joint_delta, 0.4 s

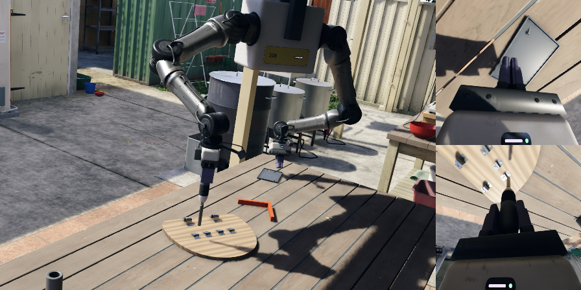R joints 55 62 -84 83 76 -64 -47, 488 -466 233, 0 -1 -100, 94 -35 0, 31. L joints 1 34 -117 102 -41 -78 -71, -33 140 52, 44 -12 -89, -28 -96 0, 2. Torso joints 570. Base. Camera 1803 -1072 801, -86 41 -30, 39 91 13

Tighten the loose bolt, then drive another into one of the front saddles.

R511502482527495502529469 L514508508520524520500501 B500500500
